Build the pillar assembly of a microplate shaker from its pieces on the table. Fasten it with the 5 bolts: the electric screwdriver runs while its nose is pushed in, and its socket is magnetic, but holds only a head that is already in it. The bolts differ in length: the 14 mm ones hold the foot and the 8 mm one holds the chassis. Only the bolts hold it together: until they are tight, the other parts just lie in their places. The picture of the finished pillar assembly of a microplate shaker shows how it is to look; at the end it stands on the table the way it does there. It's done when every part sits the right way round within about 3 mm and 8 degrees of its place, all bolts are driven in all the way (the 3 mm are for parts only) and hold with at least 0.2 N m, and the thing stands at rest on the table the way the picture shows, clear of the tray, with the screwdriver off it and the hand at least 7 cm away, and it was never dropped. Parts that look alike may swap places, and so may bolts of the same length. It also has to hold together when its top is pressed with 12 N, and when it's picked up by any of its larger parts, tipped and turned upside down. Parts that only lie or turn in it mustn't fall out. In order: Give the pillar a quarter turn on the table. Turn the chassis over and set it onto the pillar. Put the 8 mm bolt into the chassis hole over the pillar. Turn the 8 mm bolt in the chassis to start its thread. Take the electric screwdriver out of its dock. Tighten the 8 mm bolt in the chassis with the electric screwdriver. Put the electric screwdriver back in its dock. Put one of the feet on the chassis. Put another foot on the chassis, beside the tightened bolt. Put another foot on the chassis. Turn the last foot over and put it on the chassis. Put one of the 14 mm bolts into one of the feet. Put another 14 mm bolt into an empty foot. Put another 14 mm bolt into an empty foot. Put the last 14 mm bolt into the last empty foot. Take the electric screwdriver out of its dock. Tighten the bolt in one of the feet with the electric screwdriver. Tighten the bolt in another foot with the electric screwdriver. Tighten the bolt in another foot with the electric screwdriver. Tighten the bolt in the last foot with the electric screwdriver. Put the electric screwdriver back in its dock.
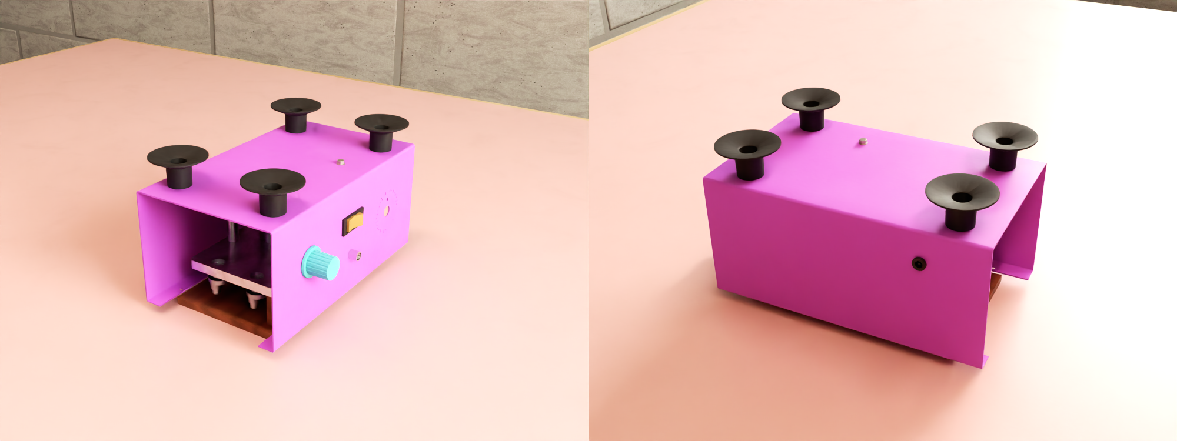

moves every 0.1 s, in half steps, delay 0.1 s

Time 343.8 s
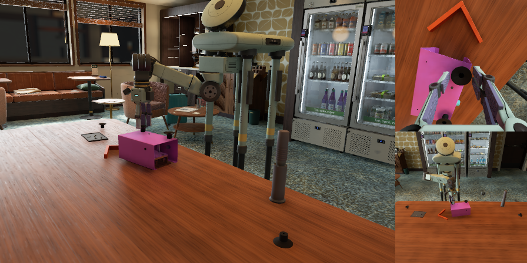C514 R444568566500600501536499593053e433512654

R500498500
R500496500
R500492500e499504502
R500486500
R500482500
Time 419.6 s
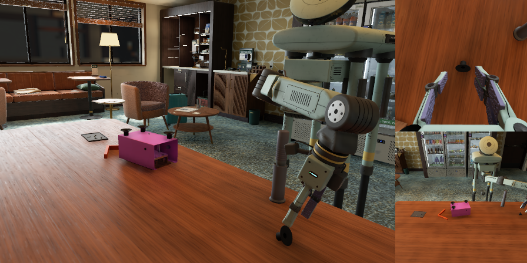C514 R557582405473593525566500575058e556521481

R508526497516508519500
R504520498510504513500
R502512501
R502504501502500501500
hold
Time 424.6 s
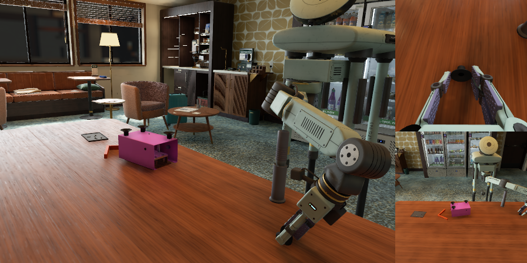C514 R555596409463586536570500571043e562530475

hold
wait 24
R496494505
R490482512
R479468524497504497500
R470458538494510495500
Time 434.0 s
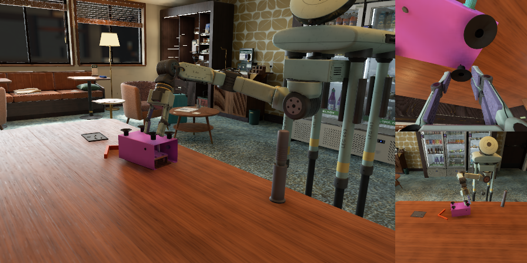C514 R462566526483588456593500464043e537526614

R498510499
R498512499
R500510500
R500508500
hold
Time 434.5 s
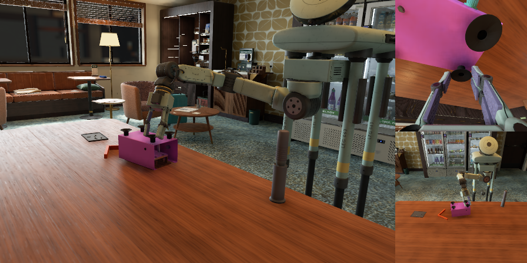C514 R461568526483588456593500464043e537528614

R500502500
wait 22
R500500500500500500514
R500500500500500500510
hold
hold
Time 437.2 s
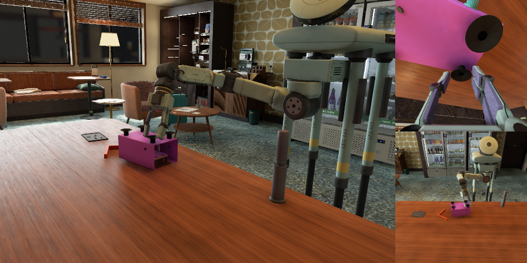C514 R461569526483588456593500464051e537528614

hold
R500498500
R500494500
R500488500
R500482500
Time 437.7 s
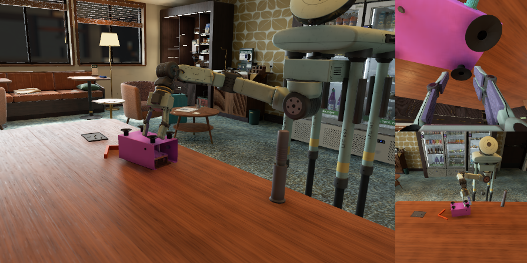C514 R461568526483588456593500464053e537528614

R500480500
R498480499
R498484499
R500488500
R502492501
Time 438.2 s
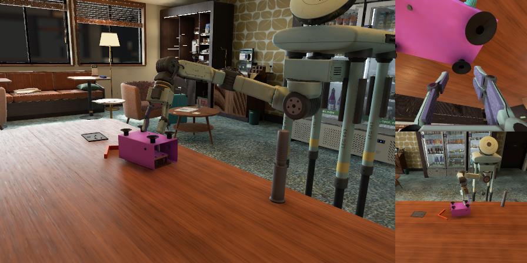C514 R461563526483588456593500464053e537525613

hold
R500500500
hold
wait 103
R500494500
R500482500
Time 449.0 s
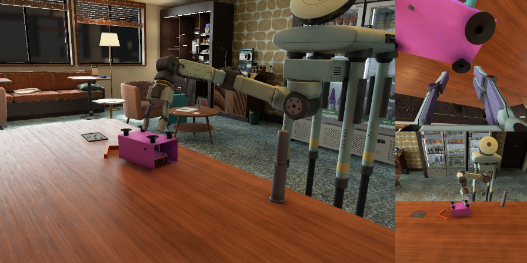C514 R461563526483588456593500464053e537525613

R500464500
R500450500
R500440500
R500436500
R500444500
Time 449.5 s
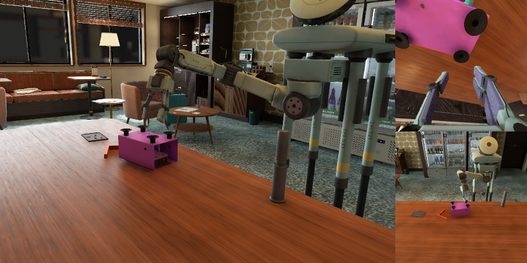C514 R461551526483588456593501464053e537520612

R501456498
R500472500
R500486500
hold
hold
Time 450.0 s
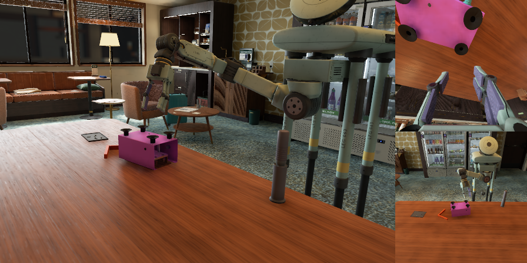C514 R461543526483588456593500464053e537515609

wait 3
B500499500
B500497500
B500493500
B500489500
B500485500
B500482500
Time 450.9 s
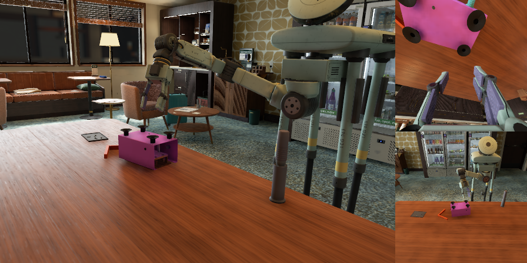C514 R459543529483588456593501464053e536515611

B500479500
B500475500
B500472500
R499500502 B500470500
B500466500
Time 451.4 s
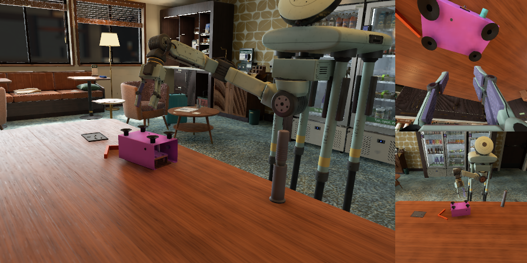C514 R452543538483588456593500464053e529515620

B501464500
B501462500
B500459500
B500458500
B500456500
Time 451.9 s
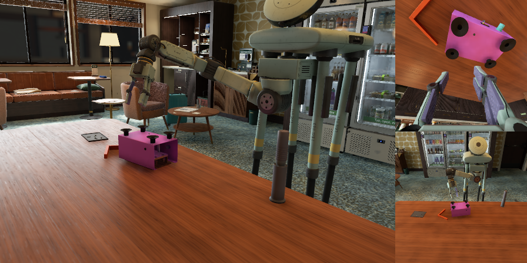C514 R439543554483588456593500464053e517515635

B500455500
B500455500
B500454500
B500453500
B500453500
